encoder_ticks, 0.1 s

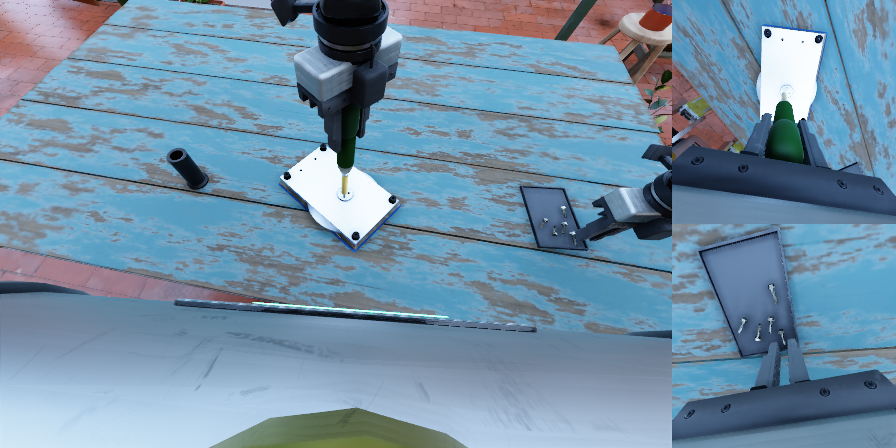R joints 27 90 -52 106 83 -66 -165, 324 -464 800, 0 0 -100, 3 -100 0, 12. L joints 104 18 -98 104 103 -82 -53, 377 8 963, 0 -2 -100, 68 -74 1, 34. Torso joints 380. Base. Head 4 64. Camera 102 4 1231, 44 3 -90, 7 -100 0
2357,3077,1457,3250,2995,1297,171,12,3236,2251,930,3234,3216,1110,1447,34,380,0,0,2048,2094,2777

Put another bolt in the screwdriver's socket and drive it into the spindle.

2356,3078,1456,3250,2995,1297,171,12,3231,2251,927,3235,3210,1114,1449,0,380,0,0,2048,2094,2777
